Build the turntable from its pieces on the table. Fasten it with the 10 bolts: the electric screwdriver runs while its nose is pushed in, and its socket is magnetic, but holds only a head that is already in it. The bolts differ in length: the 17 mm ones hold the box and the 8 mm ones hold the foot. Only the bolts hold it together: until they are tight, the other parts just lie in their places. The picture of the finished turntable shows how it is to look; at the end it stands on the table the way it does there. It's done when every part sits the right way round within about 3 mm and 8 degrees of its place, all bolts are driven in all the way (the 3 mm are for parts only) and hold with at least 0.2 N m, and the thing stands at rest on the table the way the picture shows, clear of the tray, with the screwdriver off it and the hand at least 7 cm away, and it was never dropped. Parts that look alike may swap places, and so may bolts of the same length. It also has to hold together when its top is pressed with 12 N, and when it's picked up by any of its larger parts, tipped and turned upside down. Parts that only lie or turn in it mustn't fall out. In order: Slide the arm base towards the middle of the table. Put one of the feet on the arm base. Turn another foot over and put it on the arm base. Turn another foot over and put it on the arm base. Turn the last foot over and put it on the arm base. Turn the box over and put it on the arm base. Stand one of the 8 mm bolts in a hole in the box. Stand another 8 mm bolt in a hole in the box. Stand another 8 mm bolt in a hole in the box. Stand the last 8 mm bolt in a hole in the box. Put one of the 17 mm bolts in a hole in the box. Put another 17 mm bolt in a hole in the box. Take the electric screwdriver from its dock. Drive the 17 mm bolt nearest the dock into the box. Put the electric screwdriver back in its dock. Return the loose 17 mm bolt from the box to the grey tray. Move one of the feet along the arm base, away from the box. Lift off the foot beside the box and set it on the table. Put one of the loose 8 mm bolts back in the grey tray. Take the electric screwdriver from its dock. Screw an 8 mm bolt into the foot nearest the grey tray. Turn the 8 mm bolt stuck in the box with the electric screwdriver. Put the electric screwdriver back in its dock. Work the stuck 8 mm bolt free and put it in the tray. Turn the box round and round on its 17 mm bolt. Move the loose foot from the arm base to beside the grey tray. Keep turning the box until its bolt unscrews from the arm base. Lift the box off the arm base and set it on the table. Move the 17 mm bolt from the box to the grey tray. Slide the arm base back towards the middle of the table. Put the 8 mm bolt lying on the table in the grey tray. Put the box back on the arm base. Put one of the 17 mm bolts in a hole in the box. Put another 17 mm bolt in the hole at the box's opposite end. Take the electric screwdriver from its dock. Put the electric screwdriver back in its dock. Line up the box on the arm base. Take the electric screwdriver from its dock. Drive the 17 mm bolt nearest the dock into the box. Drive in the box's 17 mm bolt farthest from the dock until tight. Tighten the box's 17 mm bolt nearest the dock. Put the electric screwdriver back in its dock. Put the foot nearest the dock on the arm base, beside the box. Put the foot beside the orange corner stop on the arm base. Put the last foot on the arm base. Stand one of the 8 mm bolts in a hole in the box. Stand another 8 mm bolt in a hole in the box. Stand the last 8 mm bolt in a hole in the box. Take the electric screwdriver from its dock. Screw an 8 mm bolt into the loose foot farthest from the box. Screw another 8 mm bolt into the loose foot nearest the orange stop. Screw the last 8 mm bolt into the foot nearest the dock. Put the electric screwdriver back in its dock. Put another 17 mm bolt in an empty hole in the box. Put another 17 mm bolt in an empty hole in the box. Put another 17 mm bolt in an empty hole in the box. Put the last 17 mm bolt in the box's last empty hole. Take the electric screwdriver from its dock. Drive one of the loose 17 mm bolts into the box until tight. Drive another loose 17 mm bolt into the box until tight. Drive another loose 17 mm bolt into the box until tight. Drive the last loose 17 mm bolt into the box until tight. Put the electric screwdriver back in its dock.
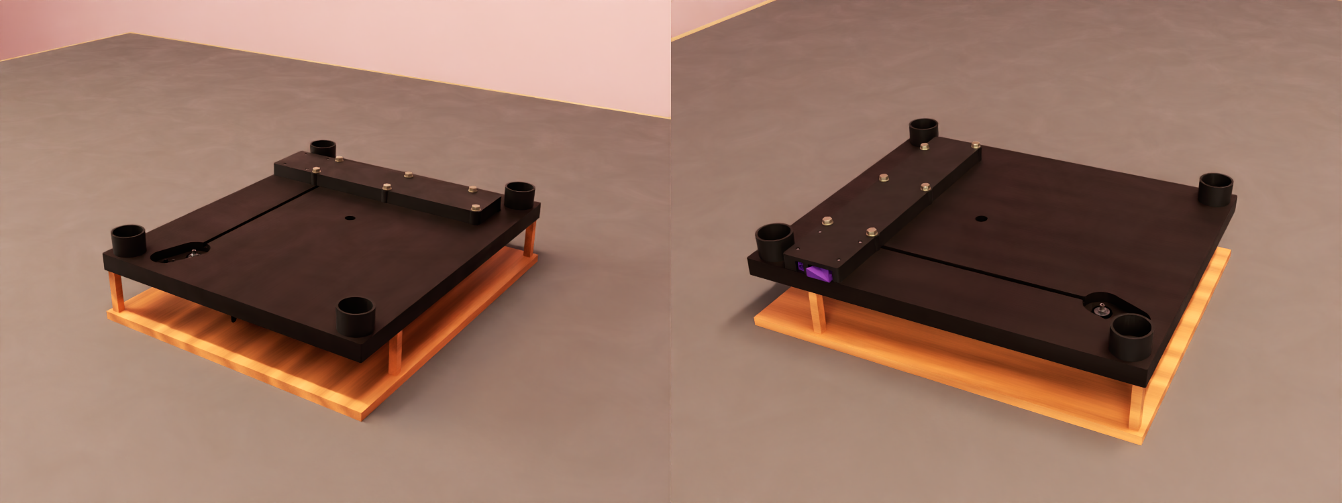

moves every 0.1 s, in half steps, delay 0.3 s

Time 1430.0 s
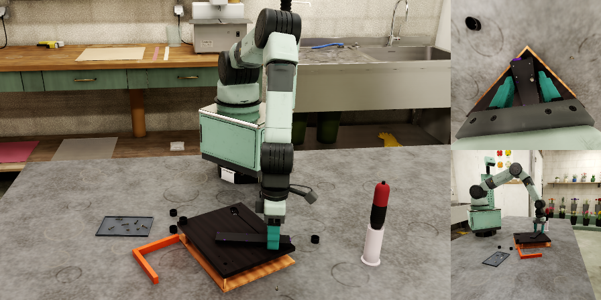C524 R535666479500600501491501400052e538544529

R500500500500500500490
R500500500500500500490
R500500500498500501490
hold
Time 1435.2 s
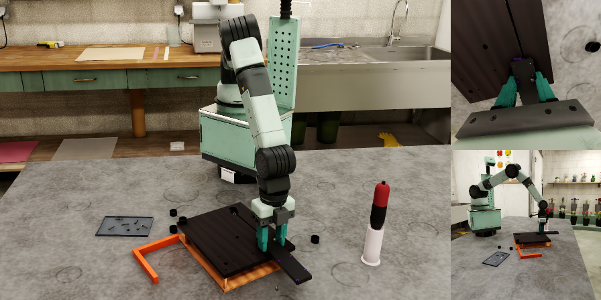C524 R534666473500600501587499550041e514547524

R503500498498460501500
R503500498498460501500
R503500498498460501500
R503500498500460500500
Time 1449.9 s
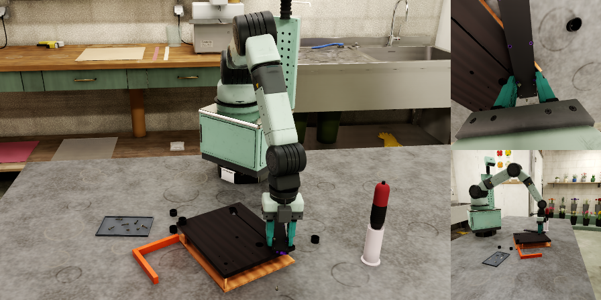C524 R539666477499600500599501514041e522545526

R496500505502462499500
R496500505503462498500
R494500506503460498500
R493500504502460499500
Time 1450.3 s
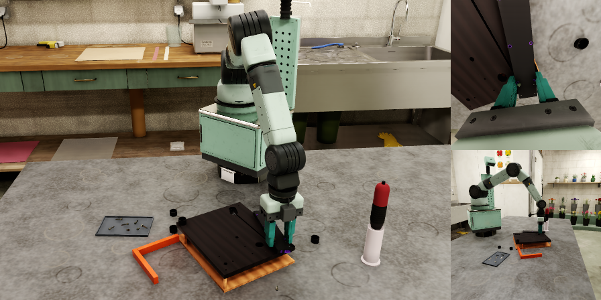C524 R539666478499600500591501541041e520544526

R493502504502460499500
R493502504502460499500
R493502504503460498500
R493500504503460498500
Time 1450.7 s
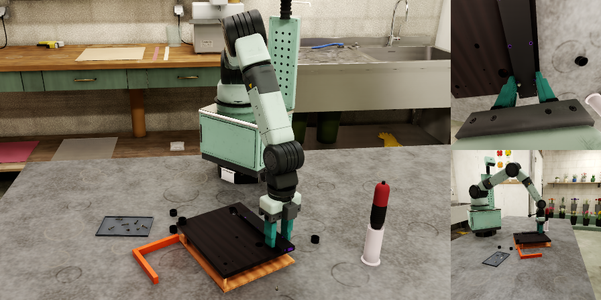C524 R538666478499600499576501565041e516545525

R493500504502460499500
R493500504503460501500
R492502502503462501500
R492502502504462500500
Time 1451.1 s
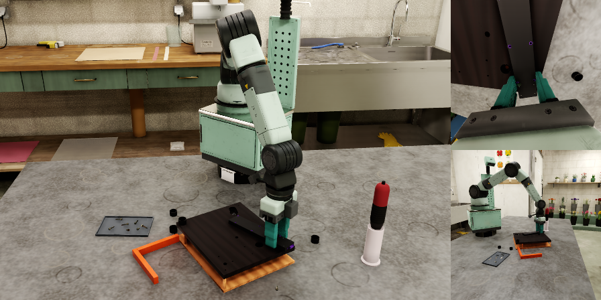C524 R537666479500600499554501584041e512545525

R492500502504460500500
R492500502503462501500
R494500501503464501500
R494500501503470501500
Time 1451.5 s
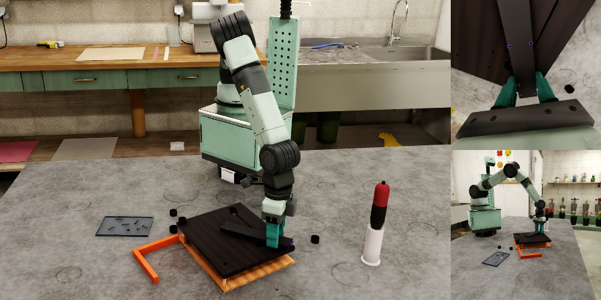C524 R537666479500600499532501595041e509546525

R494500501504478503500
R496500500504486503500
R497500502503492501500
hold
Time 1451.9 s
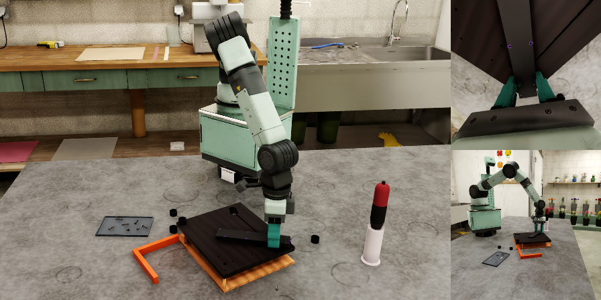C524 R536666479500600499510501600041e506547525

hold
hold
hold
hold
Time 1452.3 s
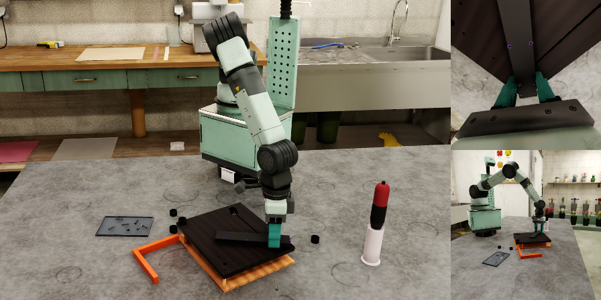C524 R536666479500600499506501600041e506547525

hold
hold
hold
hold
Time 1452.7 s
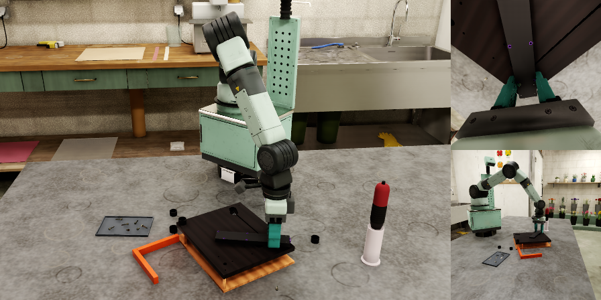C524 R536666479500600499505501600041e506547525

hold
hold
hold
hold
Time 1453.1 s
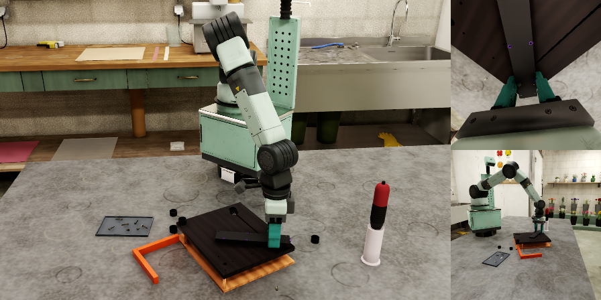C524 R536666479500600499505501600041e505547525

hold
hold
hold
hold
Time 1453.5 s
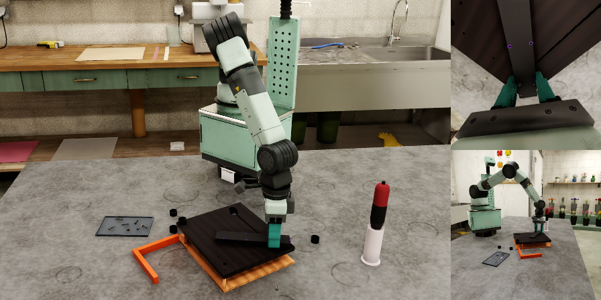C524 R536666479500600499506501600041e506547525

hold
hold
hold
hold
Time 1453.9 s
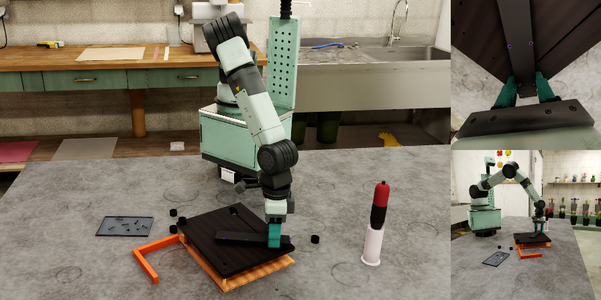C524 R536666479500600499505501600041e505547525

hold
hold
hold
hold
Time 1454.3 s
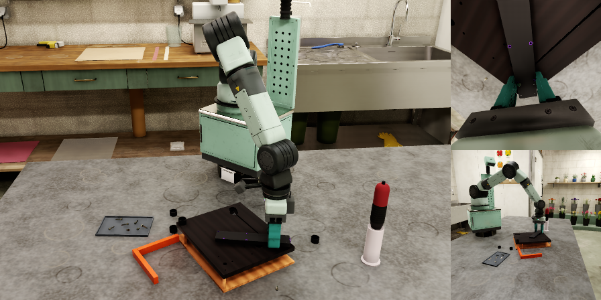C524 R536666479500600499506501600041e506547525

hold
hold
hold
hold
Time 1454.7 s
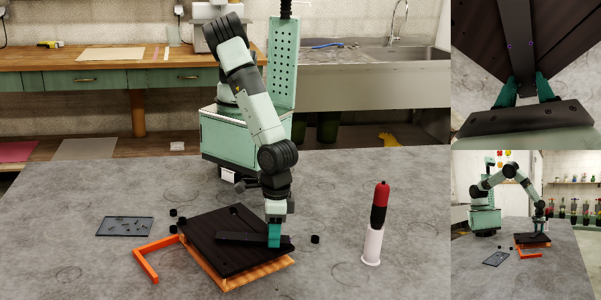C524 R536666479500600499506501600041e506547525

hold
hold
hold
hold
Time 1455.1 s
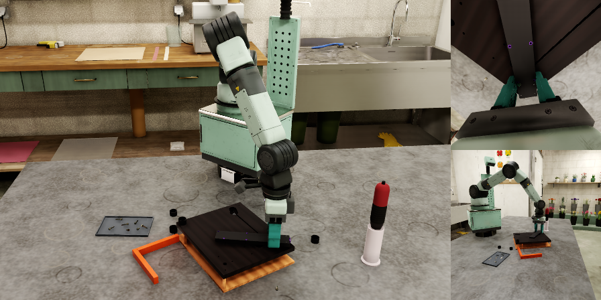C524 R536666479500600499506501600041e506547525

hold
hold
hold
hold
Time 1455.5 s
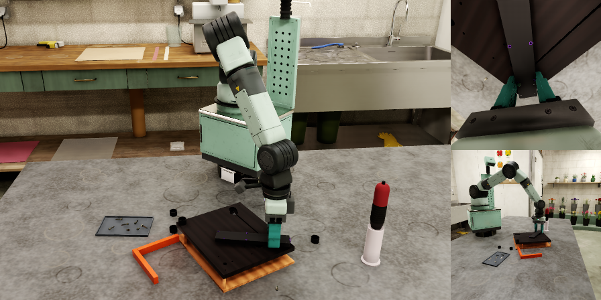C524 R536666479500600499506501600041e506547525

hold
hold
hold
hold
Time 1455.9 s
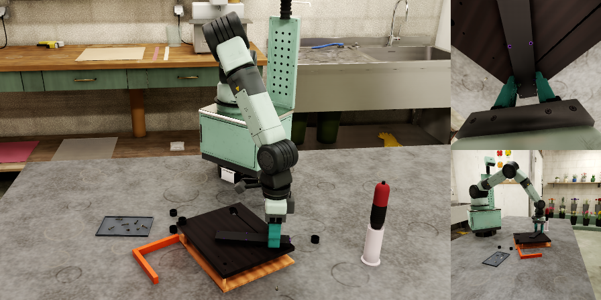C524 R536666479500600499506501600041e506547525

hold
hold
hold
hold
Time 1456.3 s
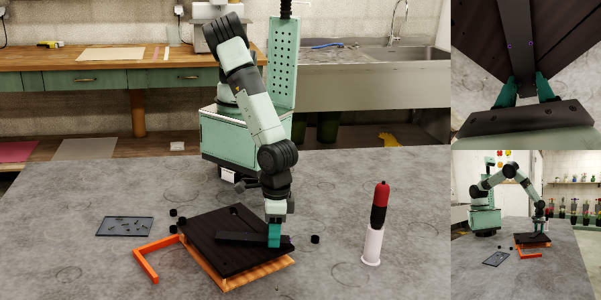C524 R536666479500600499506501600041e506547525

hold
hold
hold
hold
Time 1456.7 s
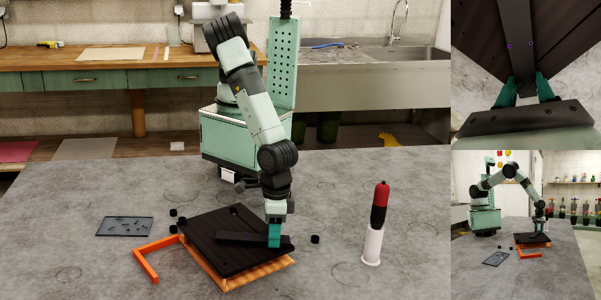C524 R536666479500600499506501600041e506547525

hold
hold
hold
hold
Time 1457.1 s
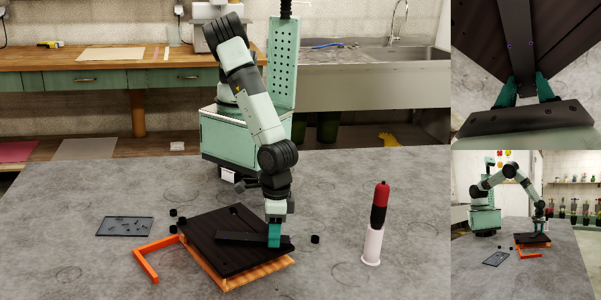C524 R536666479500600499506501600041e506547525

hold
hold
hold
hold
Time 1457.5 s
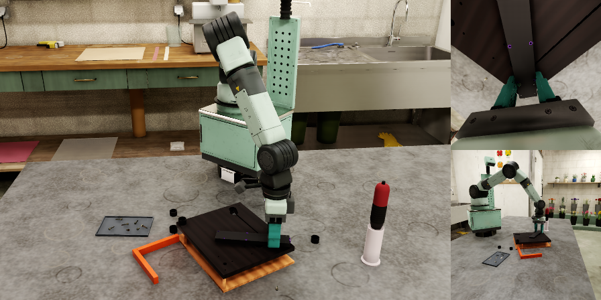C524 R536666479500600499506501600041e505547525

hold
hold
hold
hold
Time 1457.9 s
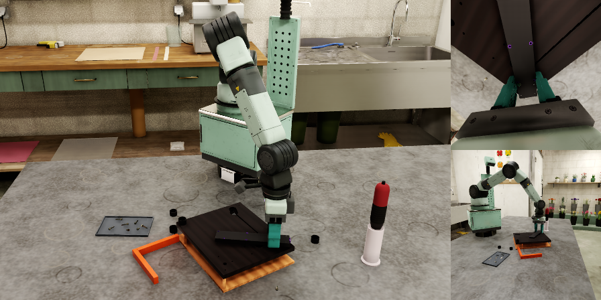C524 R536666479500600499506501600041e506547525

hold
hold
hold
hold
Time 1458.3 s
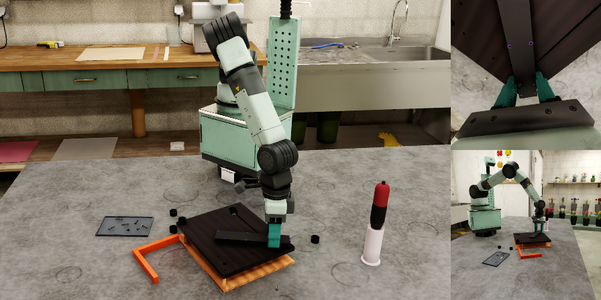C524 R536666479500600499506501600041e505547525

hold
hold
hold
hold
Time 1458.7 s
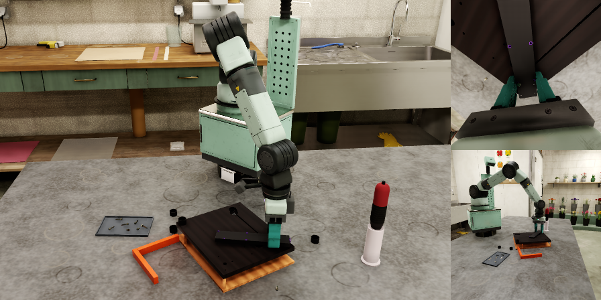C524 R536666479500600499506501600041e506547525

hold
hold
hold
hold
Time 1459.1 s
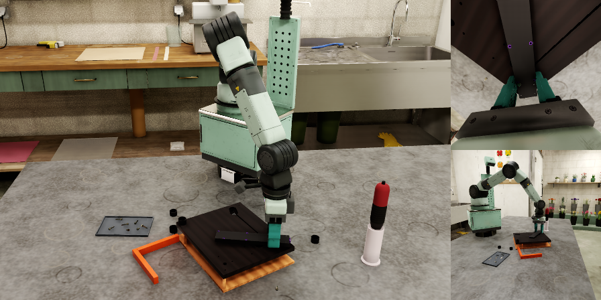C524 R536666479500600499506501600041e506547525

hold
hold
hold
hold
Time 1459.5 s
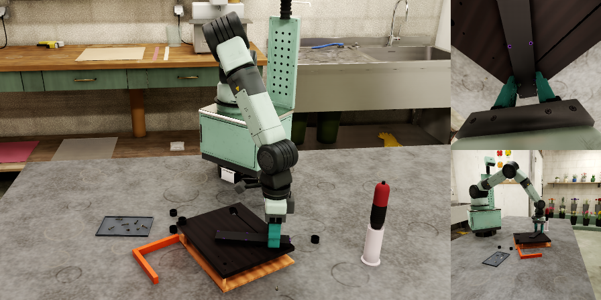C524 R536666479500600499506501600041e506547525

hold
hold
hold
hold
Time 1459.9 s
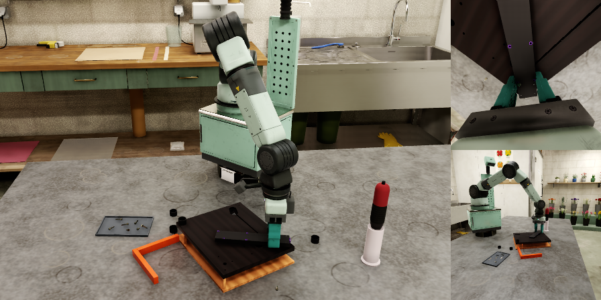C524 R536666479500600499506501600041e506547525

hold
hold
hold
hold
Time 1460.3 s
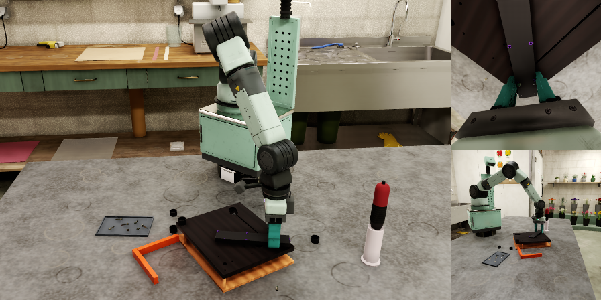C524 R536666479500600499506501600041e506547525

hold
hold
hold
hold
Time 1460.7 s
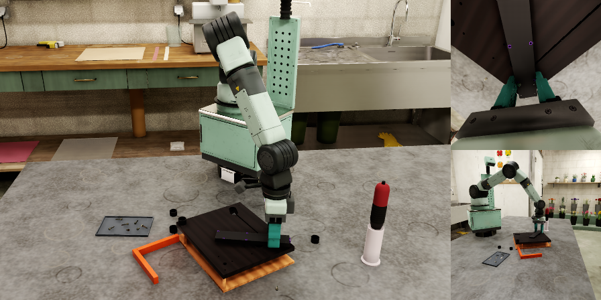C524 R536666479500600499506501600041e506547525

hold
hold
hold
hold
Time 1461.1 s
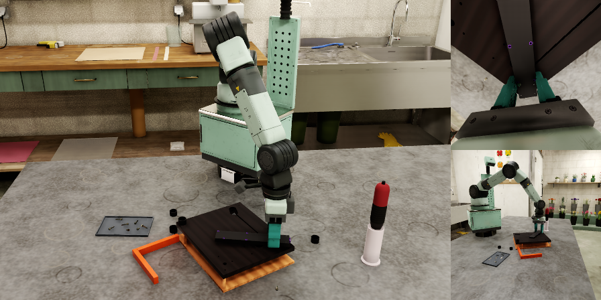C524 R536666479500600499506501600041e506547525

R498500501503502501514
hold
R500500500
hold
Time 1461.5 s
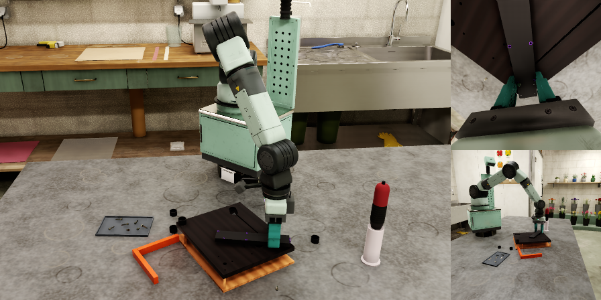C524 R536666479500600499506501600045e506547525

hold
R500492500
R500484500
R500480500
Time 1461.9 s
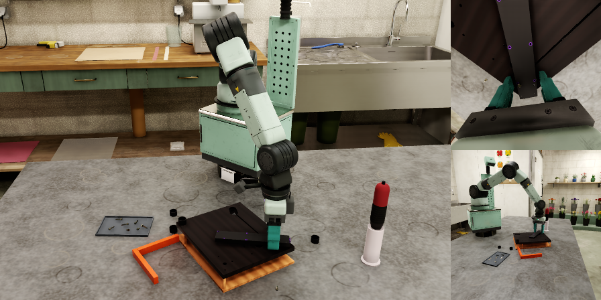C524 R536666479500600500507500600055e505547525

R498484501502502499500
R497492499500514500500
R497498499500532500500
R500500500500554500500
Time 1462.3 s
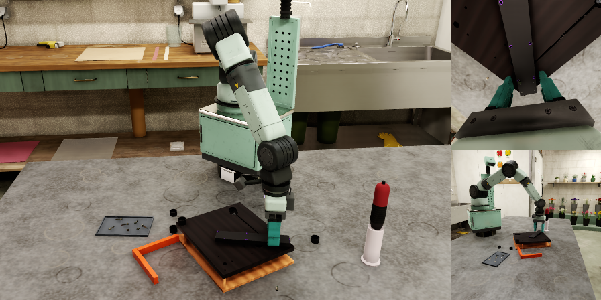C524 R535663479500600501507499600055e505545526

R500500500500576500500
R500500500500592500500
R500500500500598500500
R500500500500604500500e531492503
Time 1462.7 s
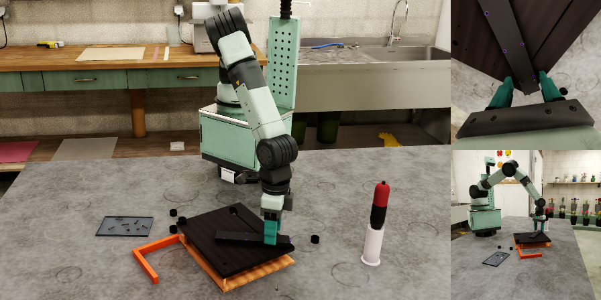C524 R535663479500600500542500591055e508543526

R502500499500604500500
R500500500500604500500
R501498502500606500500
R500500500500604500500
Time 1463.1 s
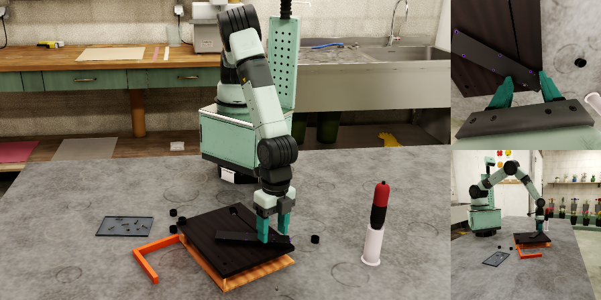C524 R535663479500600501592500540055e515541527

R500500500500604500500
R500500500500604500500
R500500500500604500500
R500500500500602500500
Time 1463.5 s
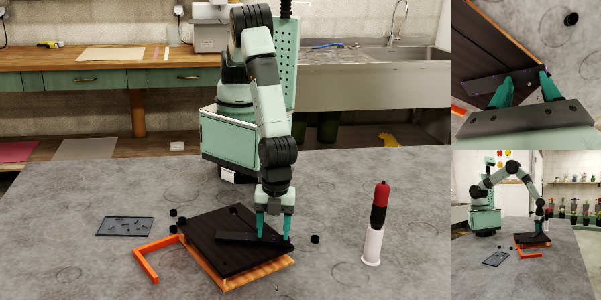C524 R535663479500600501591501458055e523540528

R500500500500604500500
R500500500500596500500
R500500500500586500500
R500500500500570500500
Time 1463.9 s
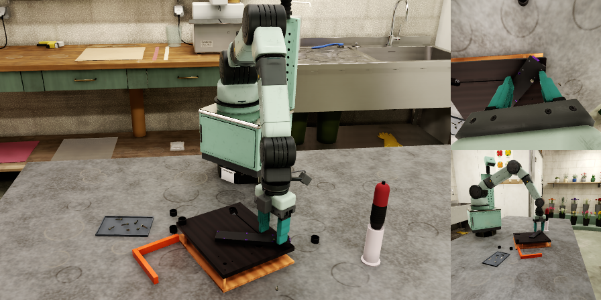C524 R535663479500600501547501411055e531540529

R500500500500548500500
R500500500500528500500
R500500500
hold
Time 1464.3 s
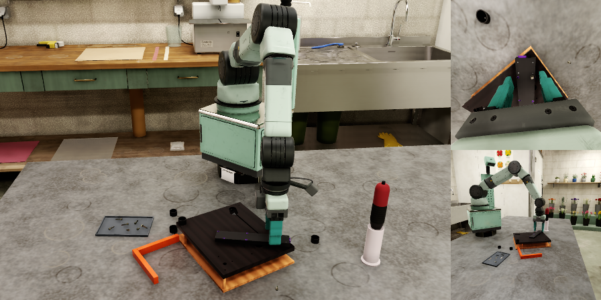C524 R535663479500600501495501400055e536541530

hold
hold
hold
hold
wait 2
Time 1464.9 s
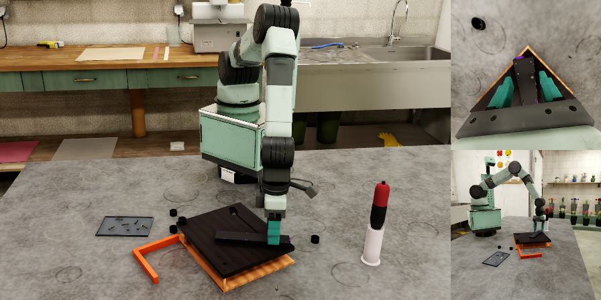C524 R535663479500600501493501400055e537541530

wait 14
R500504500500500500503
R499510498500504500500
R499514498
R499514498500504500494
R500512500
R500510500
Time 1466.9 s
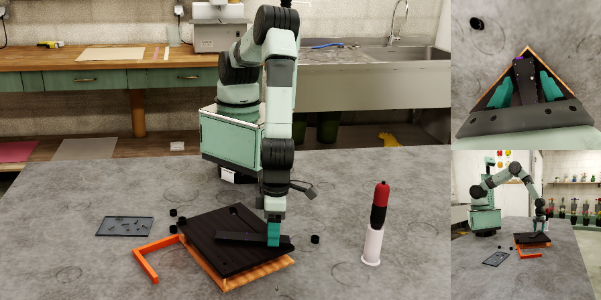C524 R535664479500600501491501400058e537542530

R500506500
hold
hold
R500500500500500500460
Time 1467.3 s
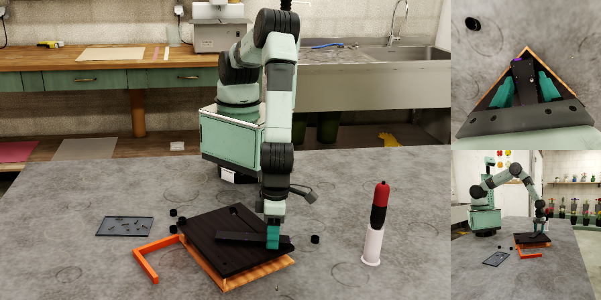C524 R535666479500600501491501400052e537544529

R500500500500500500460
R500500500500500500460
R500500500500500500460
R499500498500500500490
R499500498498500501490
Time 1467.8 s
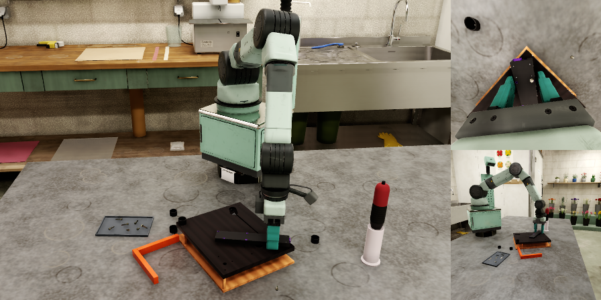C524 R535666479500600501491501400041e537544529

R499500498498500501490
hold
hold
hold
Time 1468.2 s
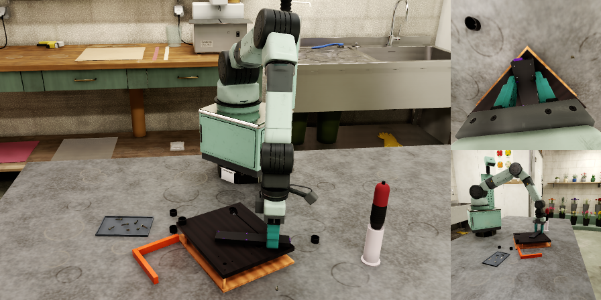C524 R535666479500600501491501400041e537544529

hold
hold
hold
hold
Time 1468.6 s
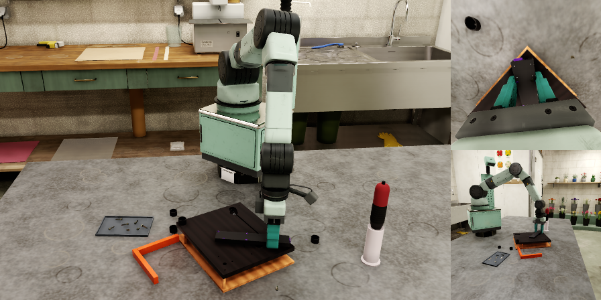C524 R535666479500600501491501400041e537544529

hold
hold
hold
hold
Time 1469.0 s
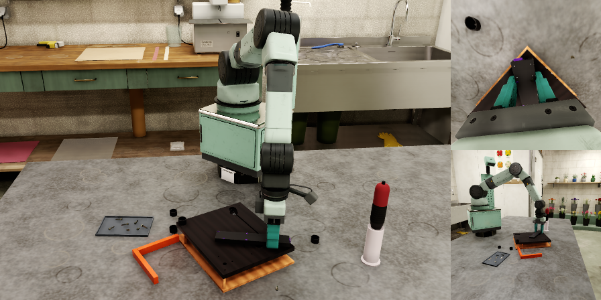C524 R535666479500600501491501400041e537544529

hold
hold
R499500498500498500500
R499498498500492500500
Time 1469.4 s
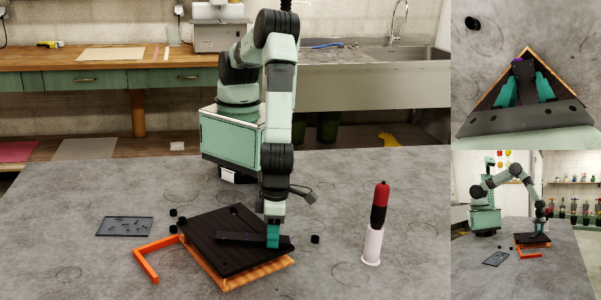C524 R535666479500600501491501400041e537543529

R497500499500486500500
R497500499500476500500
R497500499500468500500
R497500499500460500500
